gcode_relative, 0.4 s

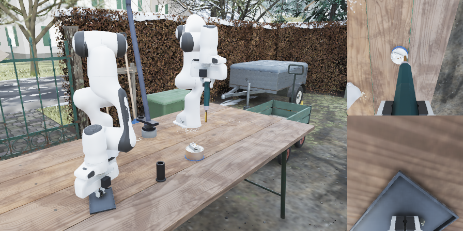R 387 -565 779, 0 0 -100, -26 97 0, 2. L 447 37 1159, 0 -1 -100, 100 9 0, 28. Camera 1232 -954 1387, -69 66 -30, 69 72 0

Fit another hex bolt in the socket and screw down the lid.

T1 G91 G1 X2.4 Y5.0 Z20.8 A1.6 B-0.4 C0.2 S0.0
T2 G91 G1 X0.0 Y0.0 Z0.0 A0.0 B0.0 C0.0 S0.2
